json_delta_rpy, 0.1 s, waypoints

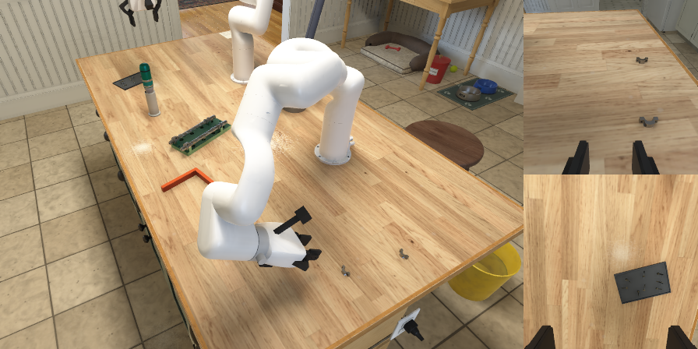R 422 -499 270, -1 0 -100, 100 9 -1, 89. L 408 659 74, -84 8 -54, 10 100 -1, 38. Camera 769 1074 771, -38 -65 -66, -87 50 0

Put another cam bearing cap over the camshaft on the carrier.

{"right": {"position": {"x": 0.1, "y": -0.1, "z": 0.0}, "rotation": {"roll": -0.2, "pitch": 0.1, "yaw": 0.1}}, "left": {"position": {"x": -3.0, "y": 2.6, "z": -4.8}, "rotation": {"roll": 0.4, "pitch": 0.0, "yaw": 0.3}, "grip": 0.44}}
